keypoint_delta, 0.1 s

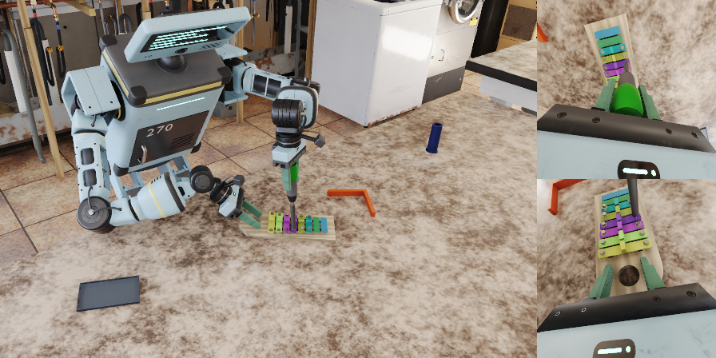R -10 888 1209, 77 63 -4, -5 0 -100, 48. L 83 732 1173, 9 100 -2, -48 2 -88, 38. Base. Camera 915, 1 53 85, 100 -3 0

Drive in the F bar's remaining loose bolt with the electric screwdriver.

R501504500498502500497502500 L500501500502500510498500489 B500500500
